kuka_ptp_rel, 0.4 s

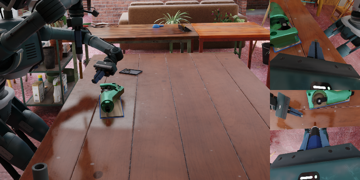R joints 124 16 -90 103 -56 92 -103, 333 0 262, 0 -1 -100, 17 -99 1, 31. L joints 72 48 -89 93 143 -73 86, 380 93 55, -48 -75 -45, -84 54 1, 4. Torso joints 263. Base. Camera 631 -1541 591, -3 94 -34, 100 2 -2

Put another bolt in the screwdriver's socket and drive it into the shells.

R: PTP_REL {A1 -0.50, A2 0.09, A3 -0.44, A4 0.76, A5 -0.58, A6 -0.76, A7 0.30}
R: GRIP(0.0)
L: PTP_REL {A1 -12.18, A2 2.40, A3 5.54, A4 10.70, A5 2.91, A6 18.37, A7 1.10}
L: GRIP(0.0)
SET_torso({t1 6.5})
